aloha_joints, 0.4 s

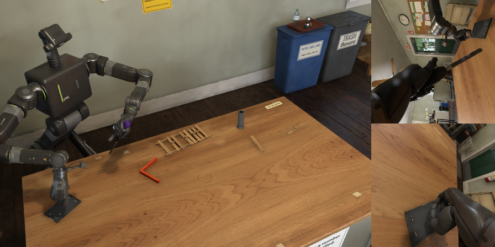R joints 65 68 -80 105 48 -84 90, 432 -417 810, -22 5 -97, 62 -76 -18, 0, tips 18 40 106, 19 51 108, 7 45 63, -10 43 56, -22 42 51. L joints 78 22 -78 88 -96 19 121, 578 -115 1023, 70 -45 -55, 28 89 -36, 0, tips 64 -96 79, 21 -30 75, 5 -27 64, -11 -25 60, -29 -45 74. Torso joints 276. Base. Camera 1516 -922 2001, -47 65 -59, 83 56 -5
[1.370, 0.389, -1.360, 1.534, -1.669, 0.332, 2.115, 0.00, 0.064, -0.096, 0.079, 0.021, -0.030, 0.075, 0.005, -0.027, 0.064, -0.011, -0.025, 0.060, -0.029, -0.045, 0.074, 1.142, 1.189, -1.398, 1.834, 0.846, -1.472, 1.566, 0.00, 0.018, 0.040, 0.106, 0.019, 0.051, 0.108, 0.007, 0.045, 0.063, -0.010, 0.043, 0.056, -0.022, 0.042, 0.051, 0.276, 0.000, 0.000, 0.000]

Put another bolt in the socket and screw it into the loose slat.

[1.373, 0.389, -1.360, 1.535, -1.669, 0.336, 2.120, 0.00, 0.064, -0.096, 0.080, 0.021, -0.030, 0.072, 0.005, -0.029, 0.062, -0.011, -0.027, 0.058, -0.029, -0.045, 0.074, 1.178, 1.151, -1.385, 1.780, 0.989, -1.450, 1.230, 0.00, 0.020, 0.055, 0.096, 0.023, 0.036, 0.096, 0.007, 0.045, 0.063, -0.010, 0.043, 0.056, -0.022, 0.042, 0.051, 0.276, 0.000, 0.000, 0.000]
